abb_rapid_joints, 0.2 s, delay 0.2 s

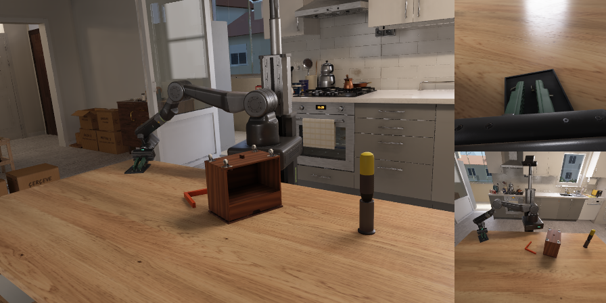R joints 94 88 30 60 95 56, 175 -637 20, 88 25 -40, 27 -96 0, 17. Torso joints 495. Base. Camera 1608 633 503, -86 -45 -23, -45 89 -7
MoveAbsJ [93.8,88.3,30.3,59.8,94.8,56.2], vmax, fine, tool0;
g_MoveTo 17.0;
Set_torso [495.0];
Set_base [0.0,0.0,0.0];

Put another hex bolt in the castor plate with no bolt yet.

MoveAbsJ [93.8,88.7,30.0,59.8,94.8,56.1], vmax, fine, tool0;
Set_base [0.0,0.1,0.0];
